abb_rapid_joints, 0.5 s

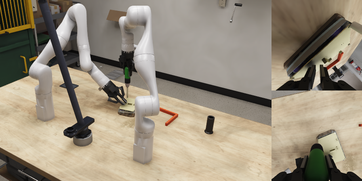R joints 41 35 0 73 1 69 -52, 474 33 218, 3 2 -100, -18 -98 -2, 36. L joints 0 51 -29 137 -146 35 72, 378 4 62, 18 -72 -67, 81 -28 52, 13. Camera -912 -861 917, 77 46 -45, 52 -85 2
T_ROB_R: MoveAbsJ [41.3,35.4,-0.1,73.5,0.7,69.5,-52.3], vmax, fine, tool0;
T_ROB_R: g_MoveTo 35.6;
T_ROB_L: MoveAbsJ [-0.4,50.5,-29.4,137.2,-145.5,34.7,72.4], vmax, fine, tool0;
T_ROB_L: g_MoveTo 12.8;

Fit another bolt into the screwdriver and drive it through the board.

T_ROB_R: MoveAbsJ [41.1,36.2,-0.2,73.7,0.6,69.2,-52.1], vmax, fine, tool0;
T_ROB_R: g_MoveTo 25.8;
T_ROB_L: MoveAbsJ [0.1,51.0,-28.8,137.1,-146.0,35.1,72.8], vmax, fine, tool0;
